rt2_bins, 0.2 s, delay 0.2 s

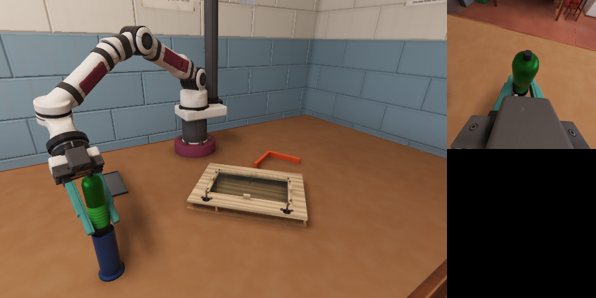R 467 -397 128, 72 15 -67, 21 -98 0, 31. Camera 873 -397 426, -78 48 -40, 52 86 2

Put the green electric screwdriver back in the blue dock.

0 128 128 128 128 128 128 255
